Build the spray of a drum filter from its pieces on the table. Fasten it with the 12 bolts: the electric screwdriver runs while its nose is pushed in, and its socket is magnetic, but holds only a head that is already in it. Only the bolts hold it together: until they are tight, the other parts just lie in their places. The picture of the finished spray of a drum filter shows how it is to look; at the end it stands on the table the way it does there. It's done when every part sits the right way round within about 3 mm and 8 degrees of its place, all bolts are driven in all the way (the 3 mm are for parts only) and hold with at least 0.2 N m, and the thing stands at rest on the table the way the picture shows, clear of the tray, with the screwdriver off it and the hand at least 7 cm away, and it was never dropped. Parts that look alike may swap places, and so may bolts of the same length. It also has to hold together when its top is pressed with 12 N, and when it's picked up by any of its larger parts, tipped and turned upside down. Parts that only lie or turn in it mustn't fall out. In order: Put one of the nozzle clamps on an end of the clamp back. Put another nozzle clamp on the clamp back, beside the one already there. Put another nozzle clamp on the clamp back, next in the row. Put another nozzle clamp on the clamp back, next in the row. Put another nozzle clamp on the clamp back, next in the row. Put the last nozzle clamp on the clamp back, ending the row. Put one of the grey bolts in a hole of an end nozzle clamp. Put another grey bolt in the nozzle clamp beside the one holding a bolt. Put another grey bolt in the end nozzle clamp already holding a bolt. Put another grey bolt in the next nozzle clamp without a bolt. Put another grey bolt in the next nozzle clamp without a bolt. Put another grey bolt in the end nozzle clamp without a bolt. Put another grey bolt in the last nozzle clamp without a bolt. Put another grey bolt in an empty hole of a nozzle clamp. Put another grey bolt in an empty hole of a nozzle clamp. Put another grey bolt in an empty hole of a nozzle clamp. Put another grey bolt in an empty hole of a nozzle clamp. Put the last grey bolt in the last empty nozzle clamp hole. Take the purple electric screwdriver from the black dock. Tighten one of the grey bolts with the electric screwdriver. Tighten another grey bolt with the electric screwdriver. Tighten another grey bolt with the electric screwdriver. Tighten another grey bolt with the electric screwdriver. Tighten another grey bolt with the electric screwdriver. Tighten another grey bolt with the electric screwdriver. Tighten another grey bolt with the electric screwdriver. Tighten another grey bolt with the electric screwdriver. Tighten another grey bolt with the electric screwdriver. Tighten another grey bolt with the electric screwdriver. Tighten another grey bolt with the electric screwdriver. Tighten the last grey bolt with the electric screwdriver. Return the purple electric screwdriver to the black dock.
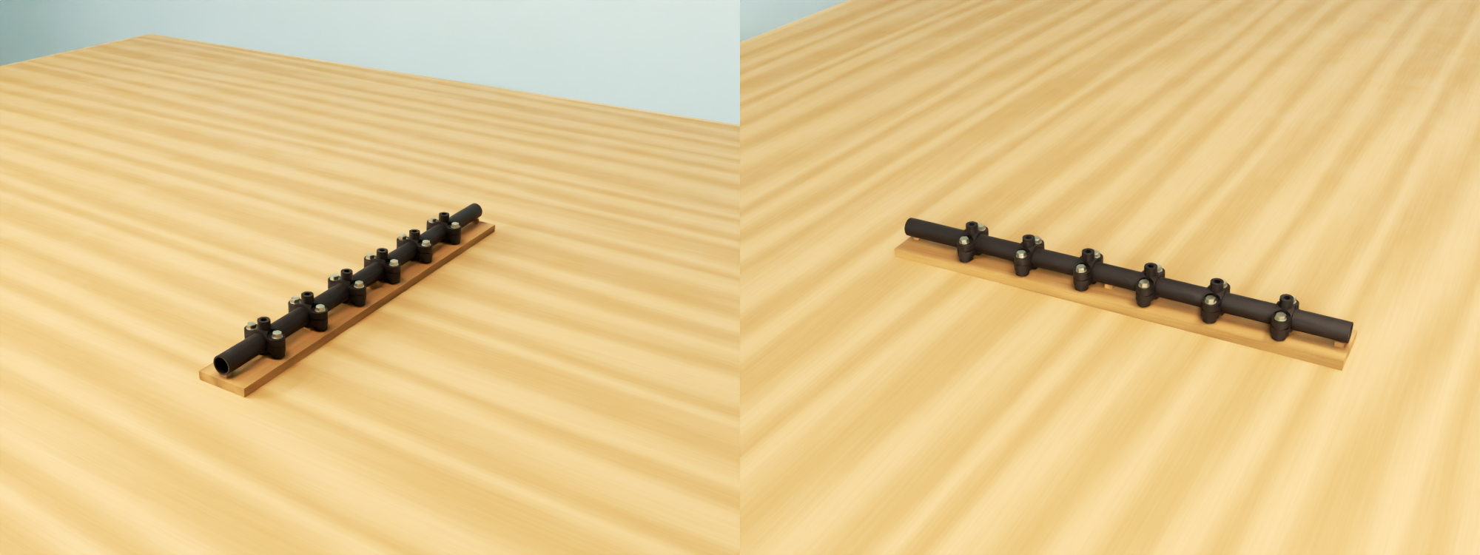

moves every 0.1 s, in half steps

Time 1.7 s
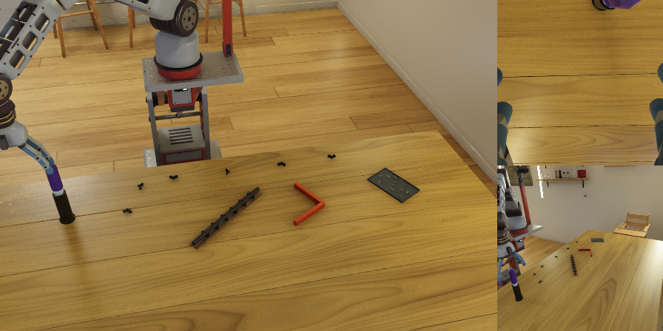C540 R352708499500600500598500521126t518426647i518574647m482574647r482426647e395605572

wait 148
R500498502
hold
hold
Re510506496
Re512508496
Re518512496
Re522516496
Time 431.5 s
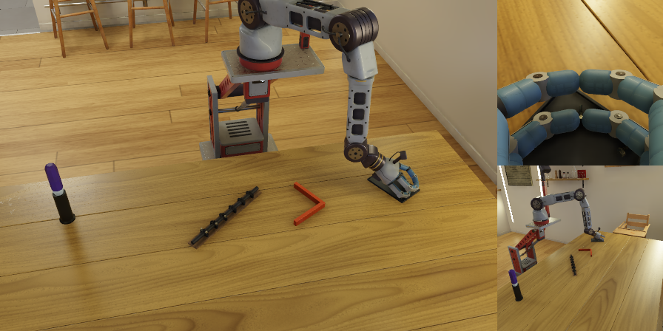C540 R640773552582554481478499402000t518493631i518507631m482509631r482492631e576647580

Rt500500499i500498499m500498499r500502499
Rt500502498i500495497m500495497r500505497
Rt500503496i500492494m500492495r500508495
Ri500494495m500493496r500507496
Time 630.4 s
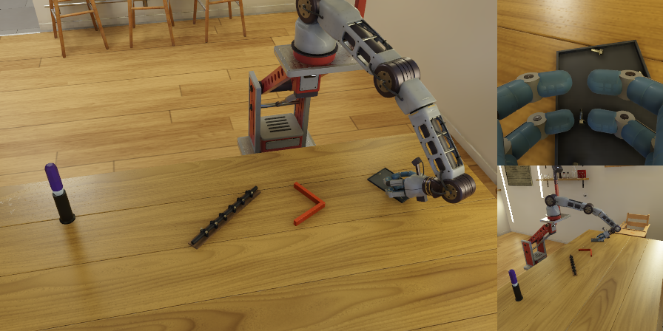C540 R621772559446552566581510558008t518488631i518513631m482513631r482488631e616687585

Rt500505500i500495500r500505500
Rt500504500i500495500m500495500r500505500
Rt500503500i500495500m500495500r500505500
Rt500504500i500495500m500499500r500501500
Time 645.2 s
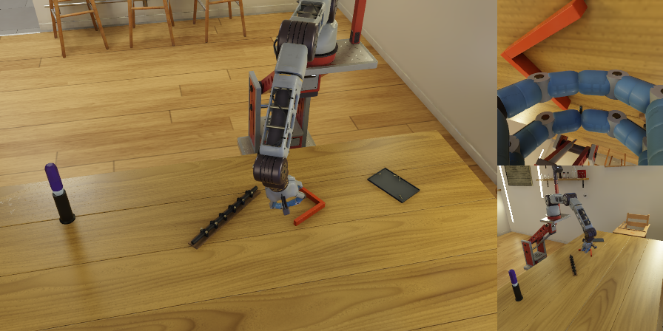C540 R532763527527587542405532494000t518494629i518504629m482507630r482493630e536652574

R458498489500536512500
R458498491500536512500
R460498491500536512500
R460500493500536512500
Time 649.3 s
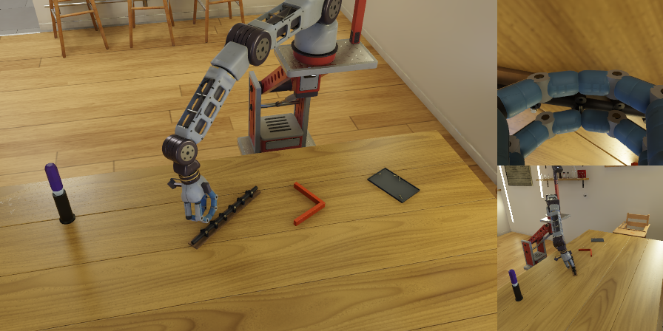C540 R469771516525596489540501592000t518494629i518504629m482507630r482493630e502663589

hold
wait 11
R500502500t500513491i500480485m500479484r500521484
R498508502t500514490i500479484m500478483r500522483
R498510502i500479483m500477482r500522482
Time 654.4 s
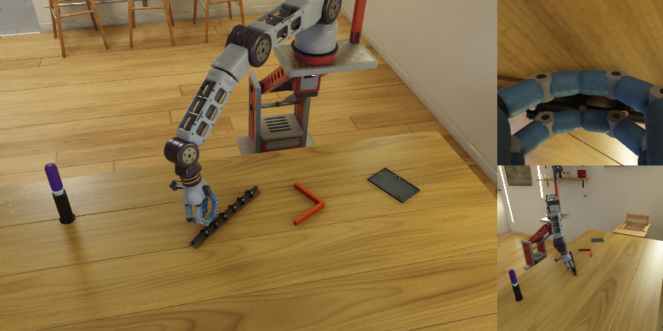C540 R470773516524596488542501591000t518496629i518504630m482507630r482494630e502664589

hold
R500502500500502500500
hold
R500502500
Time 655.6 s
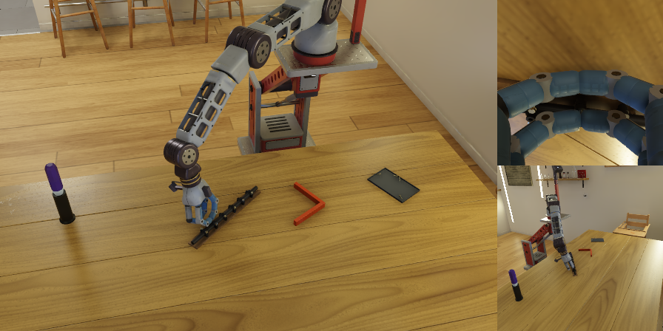C540 R470774516524596488542501591000t518496629i518504630m482507630r482494630e502665589

hold
hold
hold
hold
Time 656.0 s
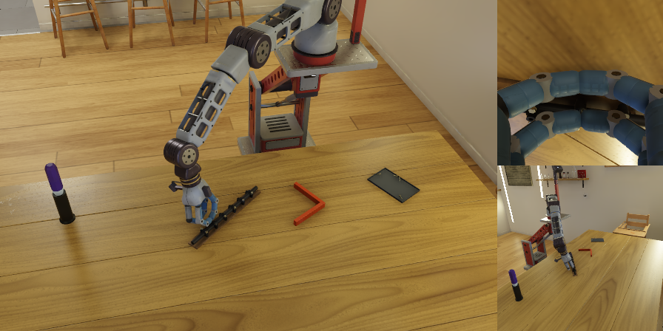C540 R470774516524596488542501591000t518496629i518504630m482507630r482494630e502665589

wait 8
Rt500513490i500479483m500478483r500522483
Rt500508494i500487490m500484489r500515489
Rt500499499i500499498m500496497r500504497
Rt500495501i500506501m500503500r500497500
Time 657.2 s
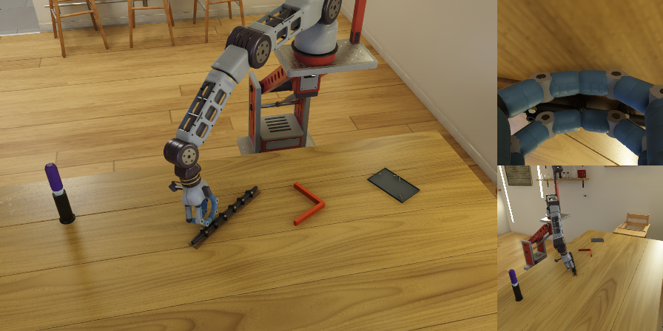C540 R470774516524596488542501591000t518495629i518504629m482507630r482493630e502665589

Rt500495501m500504500r500496500
Rm500504501r500496501
Rt500498501i500503501
Rt500497500i500503500m500502500r500497500
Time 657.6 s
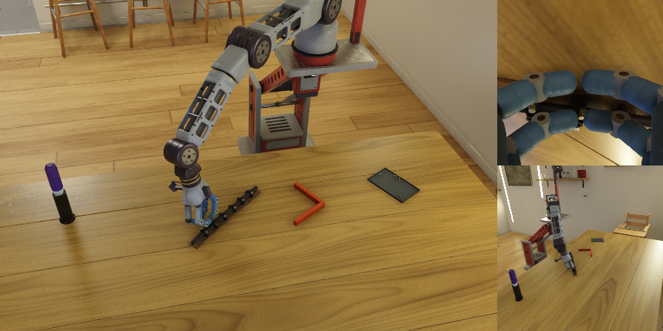C540 R470774516524596488542501591003t518490630i518510631m482510631r482490631e502665589

Rr500498500
Rm500501500
Rt500498500i500502500m500502500r500498500
Ri500502500m500502500r500498500
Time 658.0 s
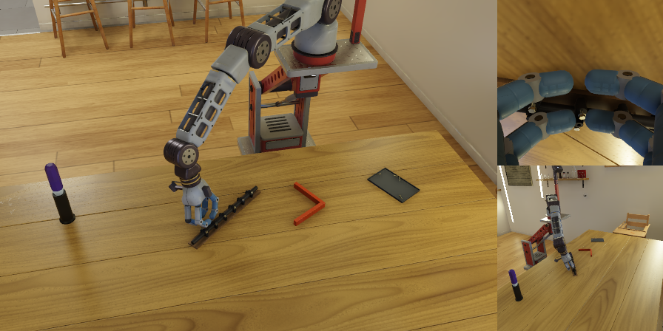C540 R470774516524596488542501591008t518488630i518512630m482512630r482488631e502665589

Ri500502500m500502500
hold
hold
hold
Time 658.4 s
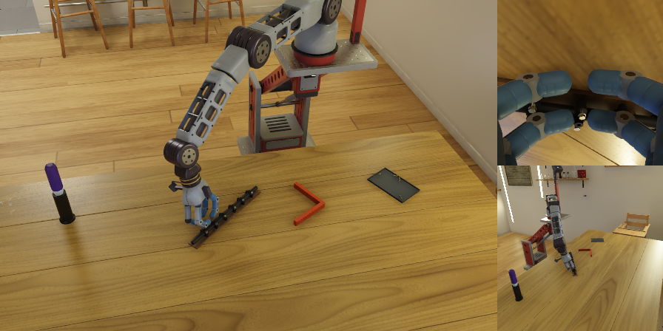C540 R470774516524596488542501591011t518486630i518514631m482514630r482486631e502665589

hold
hold
hold
hold
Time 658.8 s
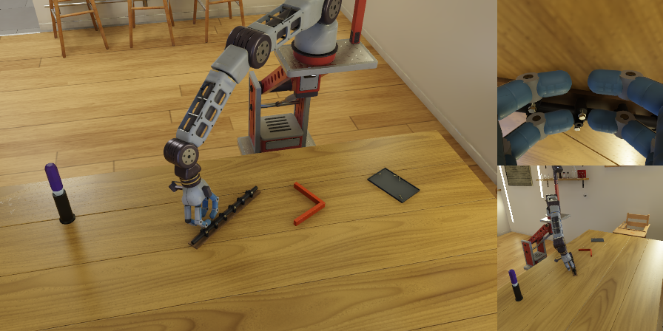C540 R470774516524596488542501591011t518486630i518514631m482514630r482486631e502665589

hold
hold
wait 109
R500496500
R502492500
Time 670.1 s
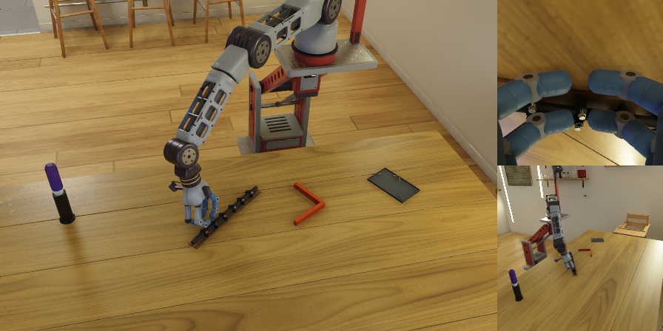C540 R470774516524596488542501591011t518486630i518514631m482514630r482486631e502665589

R510482500500498500500
R522474500500494502500
R540466501498490506500
R562466503498484510500
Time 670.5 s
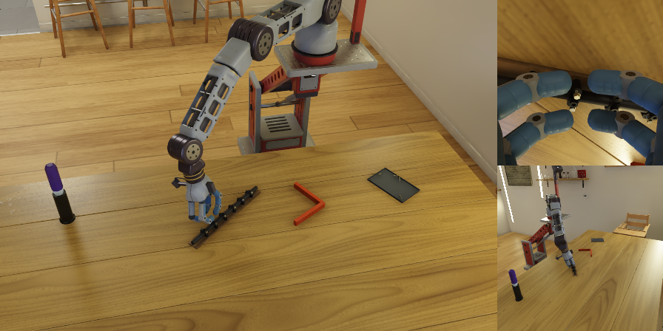C540 R473769516522597488538502592011t518486630i518514631m482514630r482486631e504656588

R586470509496476512500
R602474516494470516500
R610476518492466518500
R614480516490464520500
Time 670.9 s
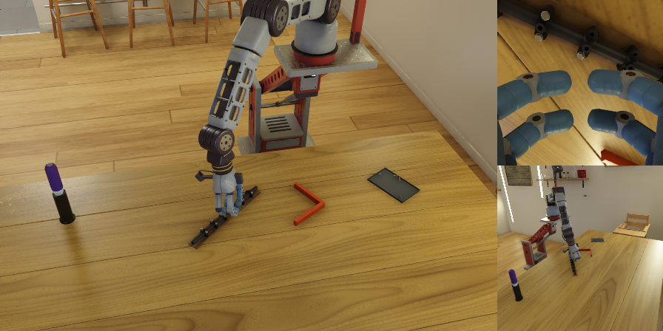C540 R492764518514598487520510598011t518486630i518514631m482514630r482486631e516636585

R616484516488462520500
R618484516488460522500
R616486518486458522500
R614490520486458522500
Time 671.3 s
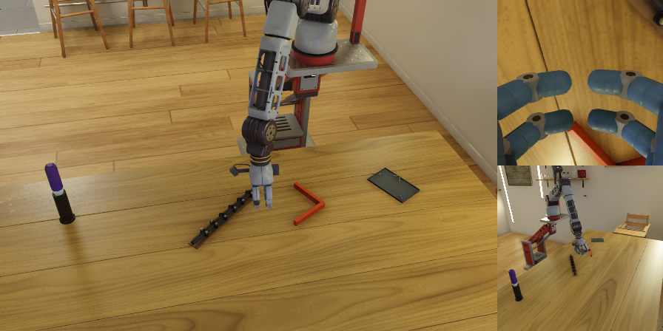C540 R515761521504598481490519598011t518486630i518514631m482514630r482486631e531621584

R614494522484458522500
R614494518484456522500
R590496515486464520500
R556498509492478514500
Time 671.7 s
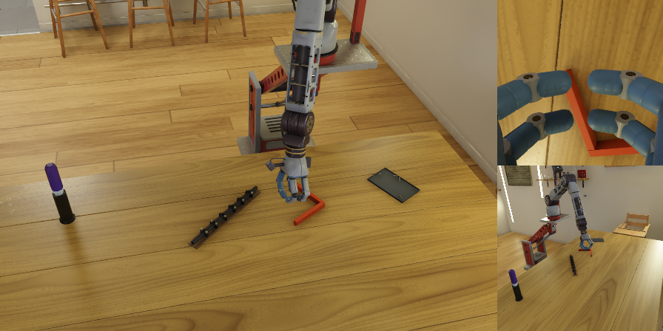C540 R537759525496595470460526588011t518486630i518514631m482514630r482486631e547614584

R532500505494488506500
R526498500496490502500
R526500500496490502500
R524500500496490502500
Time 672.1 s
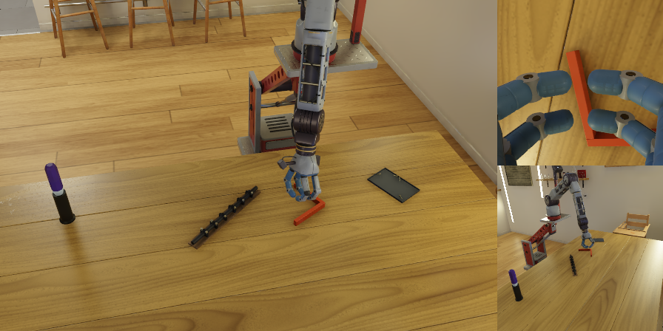C540 R542759525494594467452527583011t518486630i518514631m482514630r482486631e551613584

R524500502496490504500
R524500502496492504500
R524500504496492504500
R526500504496490504500
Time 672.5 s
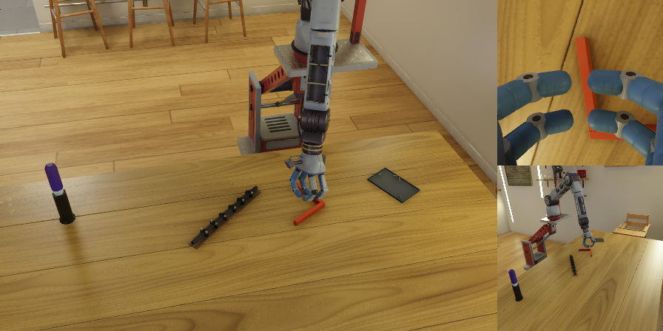C540 R547759526494593464446528580011t518486630i518514631m482514630r482486631e555613583

R552498507492480510500
R586500511486466518500
R614500518480454522500
R618500520478450522500
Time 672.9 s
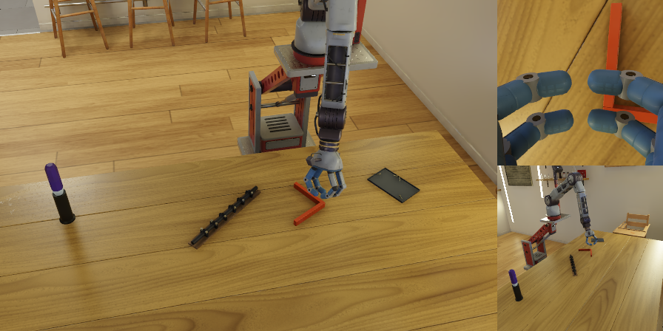C540 R562759527493589454428528564011t518486630i518514631m482514630r482486631e566612583

R620502520476450522500
R622504520474452522500
R624506520472452522500
R622508520472452520500
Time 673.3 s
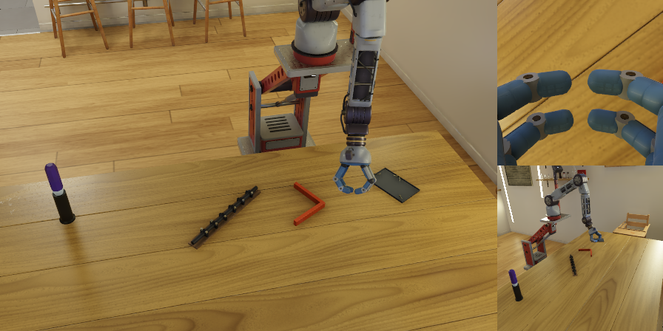C540 R587759531499578438408523531011t518486630i518514631m482514630r482486631e585616584

R620514522472452520500
R620516526470454518500
R618518526468456517500
R612520524468458515500
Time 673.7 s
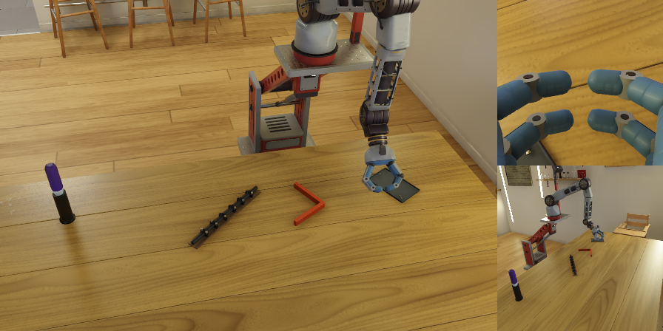C540 R611761535511565425401513496011t518486630i518514631m482514630r482486631e604626585

R594522520472464512500
R574524517476474508500
R546520513484482504500
R526516508490490502500
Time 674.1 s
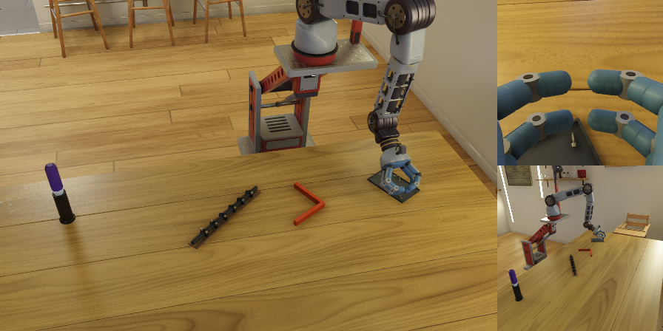C540 R628765539523553418403503475011t518486630i518514631m482514630r482486631e616637587

R508510504
hold
R500500500
hold
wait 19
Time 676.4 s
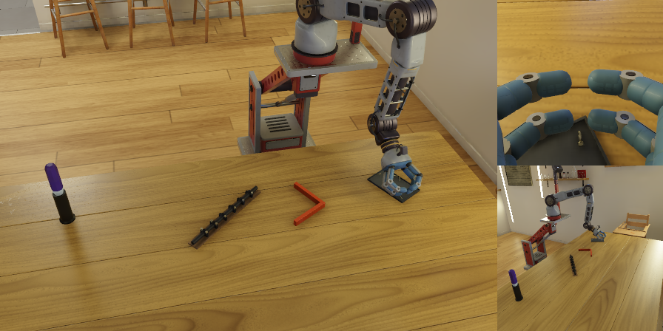C540 R629766539524551418404503474011t518486630i518514631m482514630r482486631e617639587

R500502500500498502500
R500506504500496504500
R500508506498494504500
R500510508498492506500
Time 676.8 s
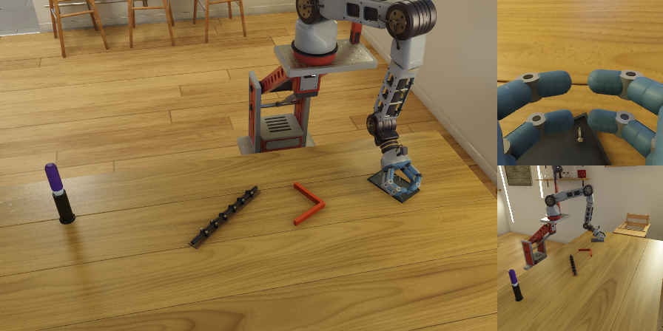C540 R629767540525551418404500471011t518486630i518514631m482514630r482486631e616640586

R500510508498492506500
R500508510498492506500
R500508510498492506500
R500506510498490508500
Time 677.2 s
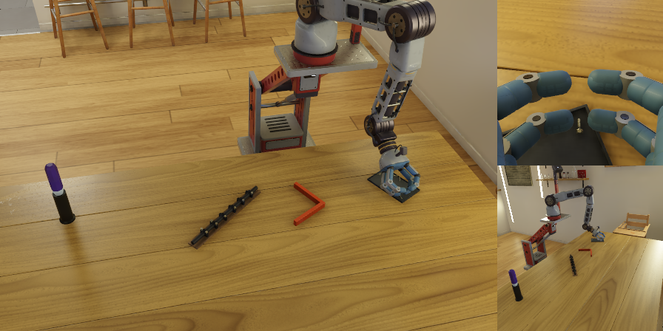C540 R629769542527551419406495465011t518486630i518514631m482514630r482486631e616642586

R500506510498490508500
R500506508498492506500
R500510504
R500508500
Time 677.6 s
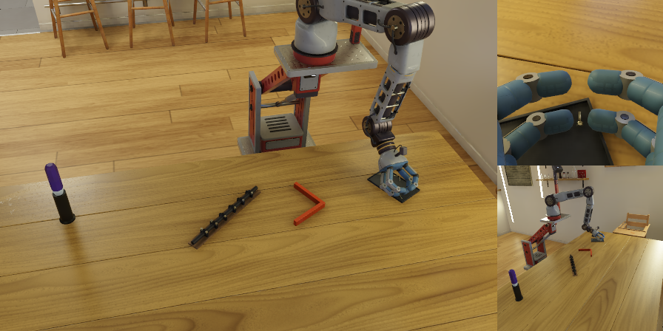C540 R629771543529551419408492461011t518486630i518514631m482514630r482486631e616644585

R500506500
R500504500
R500504500
R500504500
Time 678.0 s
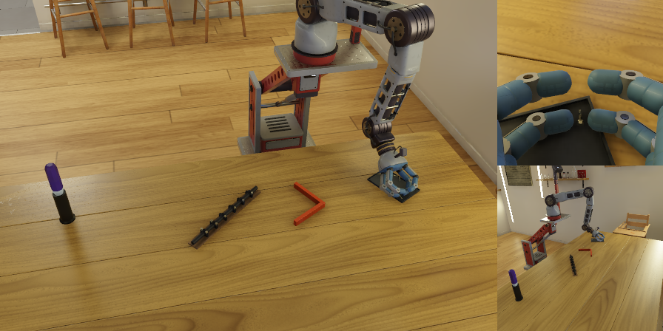C540 R629771543529551419408492461011t518486630i518514631m482514630r482486631e616645585

hold
R500504500
hold
R498504500
R500500500
hold
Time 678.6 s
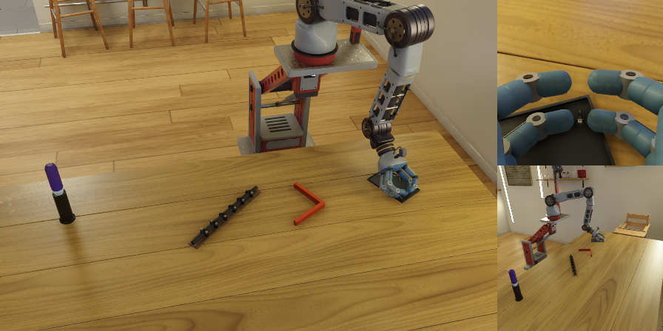C540 R629772543529551419408492461011t518486630i518514631m482513630r482486631e616646585

Rm500501501
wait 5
Rt500502500i500498500m500498500r500502500
Rt500505500i500495500m500495500r500505500
hold
Rt500504500i500495500m500495500r500505500
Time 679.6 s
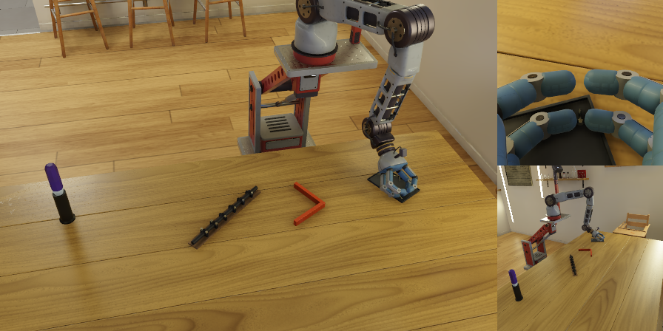C540 R629772543529552419408492461004t518490630i518510631m482510630r482490631e616645585

Rt500503500i500495500m500495500r500505500
Rt500503500i500495500m500495500r500505500
Rt500504500m500501500r500500499
Rt500500499i500498498m500498498r500503498
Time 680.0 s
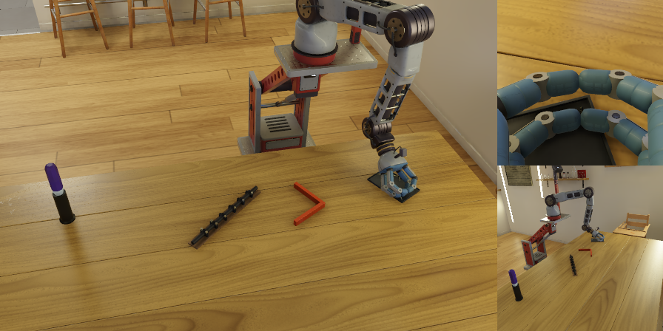C540 R629772543529551419408492461000t518493631i518506631m482507631r482493631e616645585

Rt500502497i500495496m500495496r500505496
hold
R502500502t500503498i500494497m500493497r500506497
R510500506502504494500t500503499i500494497r500507497
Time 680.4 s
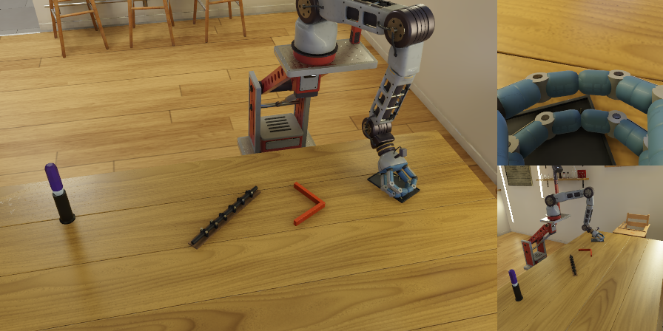C540 R629772543529551419408492461000t518493629i518505630m482507630r482493630e616645585

R518500512504506490500t500504498i500493496m500492496r500508496
R522500516504508488500i500493496m500491495r500509495
R518500514504508488500
R512500508t500502499i500497498m500495497r500505497
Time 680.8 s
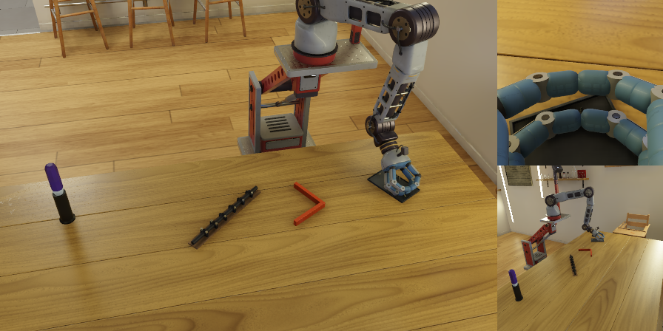C540 R633772546529552419406500466000t518493630i518505630m482507631r482493631e620645588

Rt500498500i500502500m500500499r500499499
Rt500496501i500505501m500503500r500496500
Ri500505501m500504500r500496500
hold
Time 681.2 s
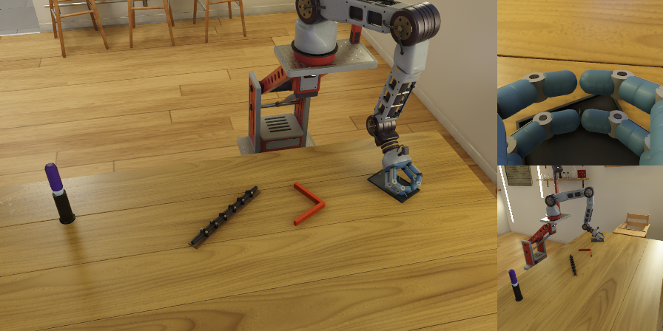C540 R633772546529552419406501467002t518490630i518509631m482509630r482491630e621645588

Rt500499500i500503500r500498500
Rt500496500i500504500m500504500r500496500
hold
hold
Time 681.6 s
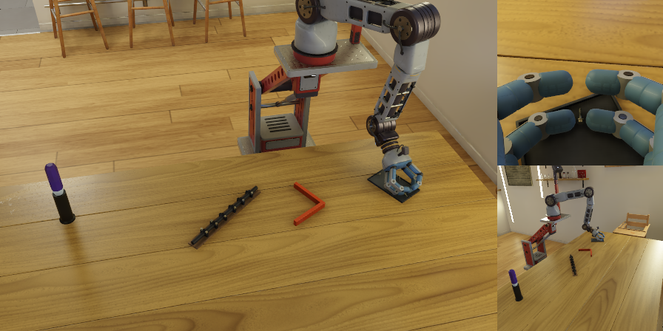C540 R633772546529552419406501466010t518486631i518513631m482513631r482487631e621645588

hold
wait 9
R500502498
hold
R502504500
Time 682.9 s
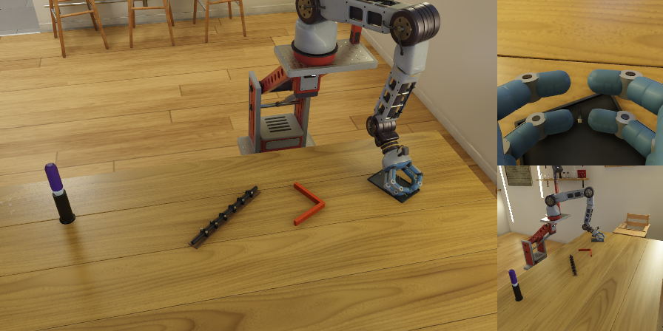C540 R633772546529552419406501466012t518486631i518514631m482514631r482486631e621646588

R500504500
R500504500
R498504498
hold
R500500500
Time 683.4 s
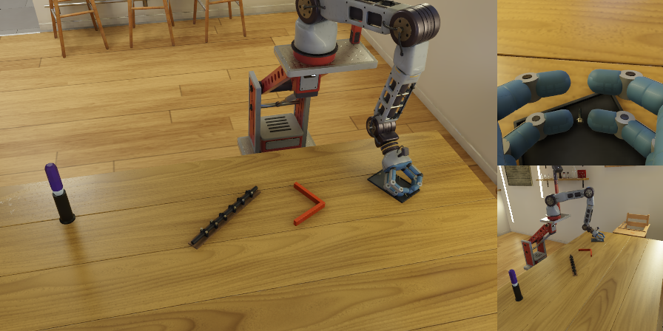C540 R633773546529551419406501467012t518486631i518514631m482514630r482486630e621646588

R500500500
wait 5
Rm500501501
hold
hold
hold
hold
R500502500496500498500
R500504500492500498500
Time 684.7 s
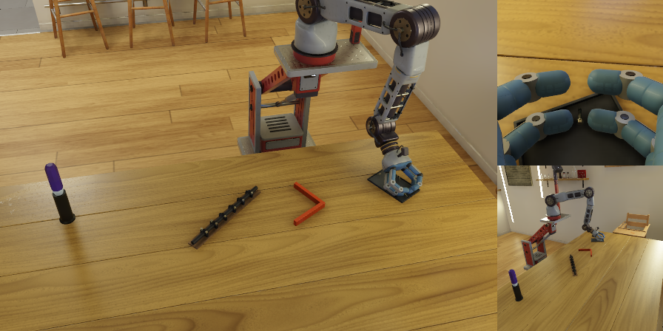C540 R633773546529550419406501467012t518485631i518514631m482514631r482486630e621647588

hold
hold
Rt500502500i500498500m500499501r500502500
Rt500505500i500495500m500496500r500505500
Rt500505500i500495500m500495500
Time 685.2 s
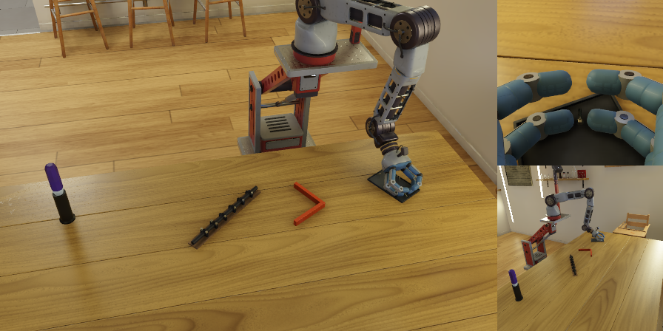C540 R633773546529549418406500467008t518488631i518512631m482513630r482487630e622648588

Rt500504500i500495500m500495500r500505500
Rt500504500i500494499m500495500r500505500
Rm500495500r500505500
Rt500504500i500497500m500501500r500499500
